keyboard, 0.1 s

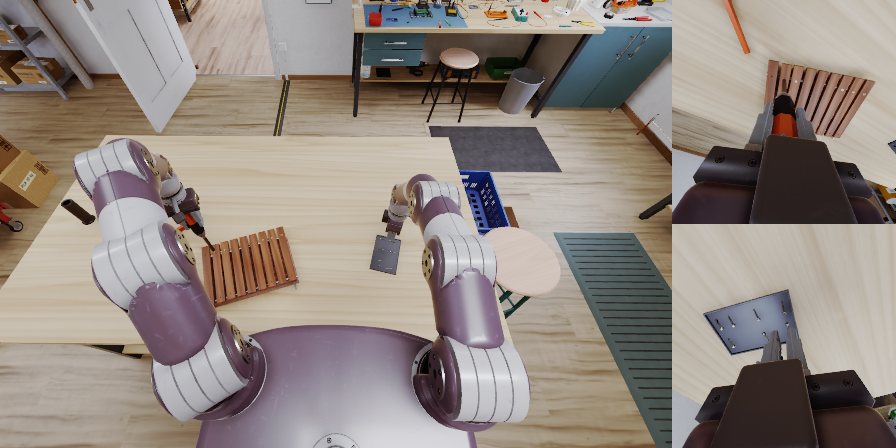R 204 885 542, 0 100 0, 33 0 95, 12. L -432 719 480, 1 100 -1, 95 0 31, 31. Base. Camera 1709, 0 83 55, 100 0 0

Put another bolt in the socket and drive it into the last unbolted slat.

L> f2 x31
